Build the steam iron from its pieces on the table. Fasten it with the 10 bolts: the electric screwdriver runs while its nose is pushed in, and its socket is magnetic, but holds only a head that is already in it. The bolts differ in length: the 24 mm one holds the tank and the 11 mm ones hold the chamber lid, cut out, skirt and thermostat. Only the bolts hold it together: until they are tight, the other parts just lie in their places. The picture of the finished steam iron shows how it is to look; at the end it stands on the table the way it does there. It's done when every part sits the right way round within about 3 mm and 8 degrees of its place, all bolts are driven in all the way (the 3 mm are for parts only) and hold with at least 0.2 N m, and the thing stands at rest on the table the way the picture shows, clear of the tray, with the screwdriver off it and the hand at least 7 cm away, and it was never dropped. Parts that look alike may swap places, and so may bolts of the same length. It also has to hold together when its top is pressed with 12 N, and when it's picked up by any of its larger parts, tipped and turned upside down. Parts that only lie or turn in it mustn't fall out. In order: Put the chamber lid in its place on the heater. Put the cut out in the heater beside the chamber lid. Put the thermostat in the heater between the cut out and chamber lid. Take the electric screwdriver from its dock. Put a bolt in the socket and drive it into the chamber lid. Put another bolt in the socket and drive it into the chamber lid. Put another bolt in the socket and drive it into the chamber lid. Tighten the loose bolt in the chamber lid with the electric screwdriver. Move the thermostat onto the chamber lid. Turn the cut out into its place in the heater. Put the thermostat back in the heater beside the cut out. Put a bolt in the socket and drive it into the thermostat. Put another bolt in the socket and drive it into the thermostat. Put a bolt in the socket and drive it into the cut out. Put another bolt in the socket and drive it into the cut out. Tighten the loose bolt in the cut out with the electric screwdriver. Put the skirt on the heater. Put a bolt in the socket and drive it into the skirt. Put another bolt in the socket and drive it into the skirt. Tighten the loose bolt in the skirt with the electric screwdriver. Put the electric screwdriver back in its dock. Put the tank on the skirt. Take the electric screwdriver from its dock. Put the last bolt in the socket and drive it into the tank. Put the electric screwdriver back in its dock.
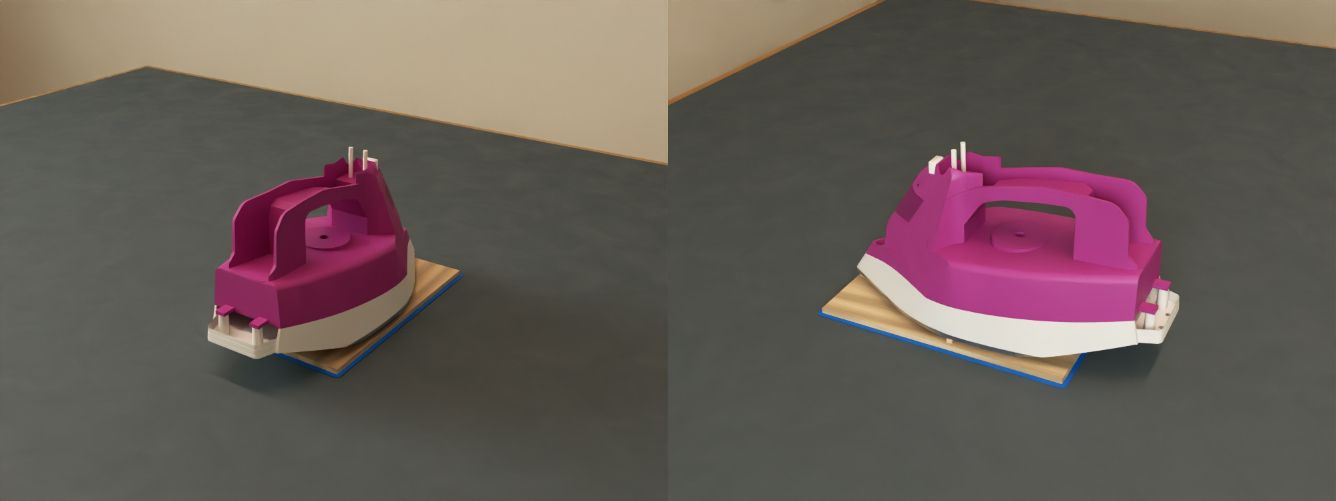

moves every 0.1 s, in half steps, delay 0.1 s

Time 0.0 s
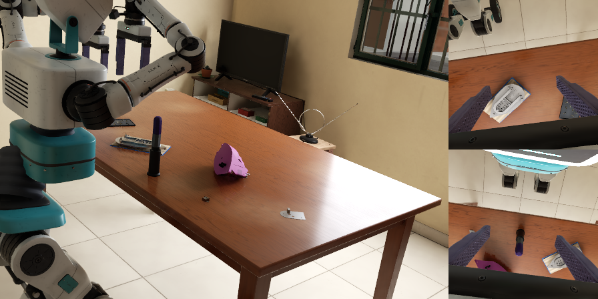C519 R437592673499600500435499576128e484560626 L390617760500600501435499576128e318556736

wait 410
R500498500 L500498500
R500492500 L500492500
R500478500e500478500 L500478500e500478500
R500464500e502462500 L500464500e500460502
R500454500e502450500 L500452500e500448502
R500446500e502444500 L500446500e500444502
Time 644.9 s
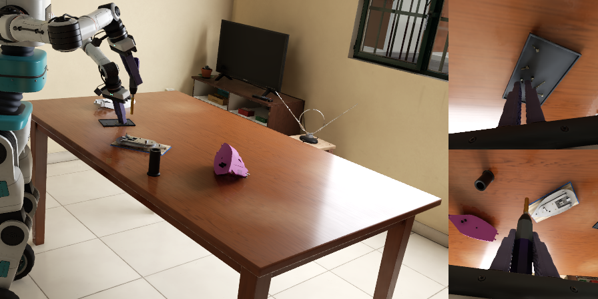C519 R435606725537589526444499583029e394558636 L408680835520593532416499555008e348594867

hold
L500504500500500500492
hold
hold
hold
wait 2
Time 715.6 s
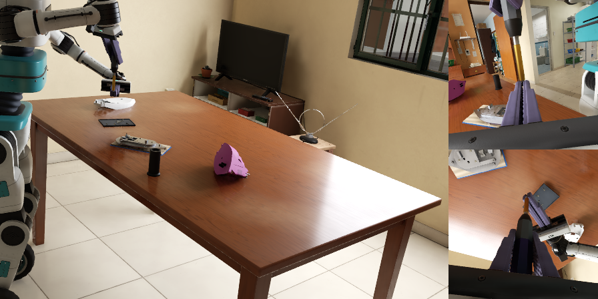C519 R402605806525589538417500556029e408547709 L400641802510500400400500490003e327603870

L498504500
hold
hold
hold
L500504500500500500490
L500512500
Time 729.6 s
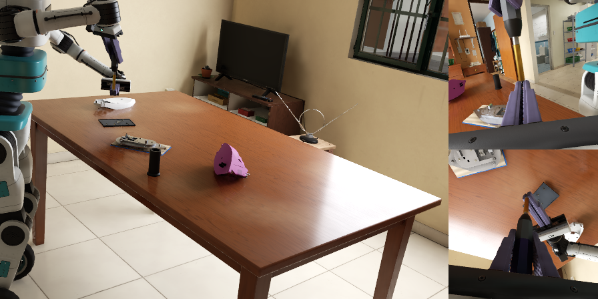C519 R402604806526589538417499556029e408547709 L400640802510501400400500490003e327603870

hold
hold
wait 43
L500496500498500500490
hold
hold
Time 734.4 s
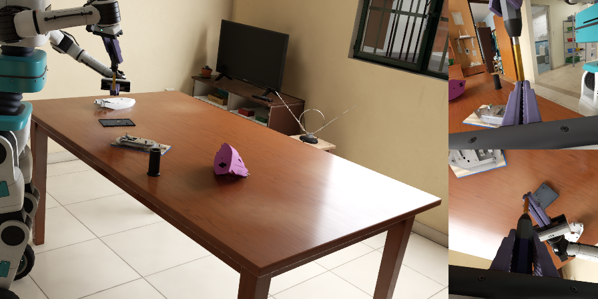C519 R402604806526589538417499556029e408546709 L400640802510501400400500490003e327603870

L500492502
L500488502
L502488502
hold
L500492500
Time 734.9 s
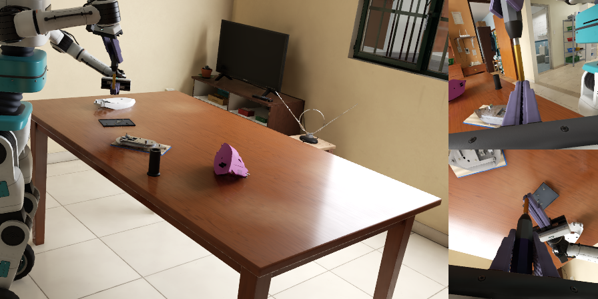C519 R402604806526589538417499556029e408546709 L400638803510501400400500490002e326602871

L500494500
L500494502
L500496502
L498504498
L498510496
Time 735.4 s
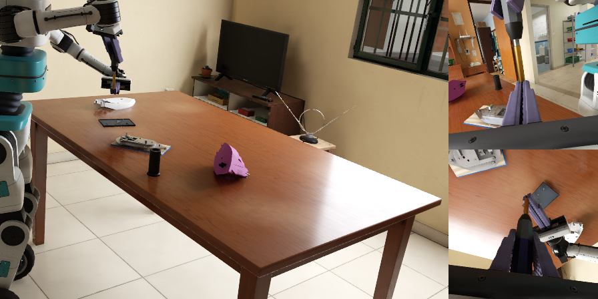C519 R402604806525589539417499556029e408546709 L400638803510501400400500490002e326602871

hold
L498502498
hold
hold
hold
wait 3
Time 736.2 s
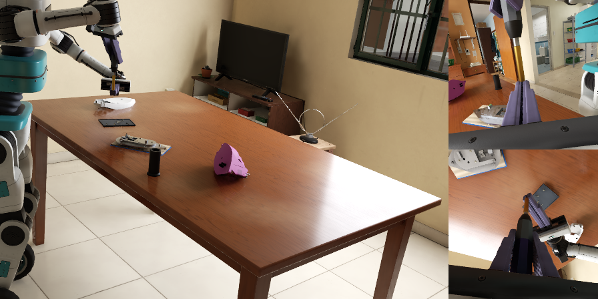C519 R402605806525589538417499556029e408547710 L400640802510501400400500490002e326603870

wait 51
L500500500500500500514
L500500500500500500509
hold
hold
hold
hold
